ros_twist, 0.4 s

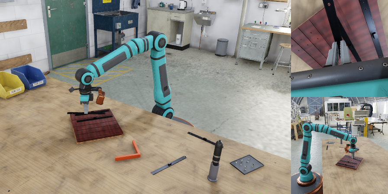R 683 -208 95, 0 -1 -100, -80 -60 1, 7. Base. Camera 1671 808 858, -77 -47 -43, -54 84 5

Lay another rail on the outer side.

twist: {linear: {x: -0.023, y: 0.131, z: -0.032}, angular: {x: 0.00, y: 0.02, z: 0.59}}
gripper: {position: 0.000}
cmd_vel: {linear: {x: 0.000, y: 0.000}, angular: {z: 0.000}}
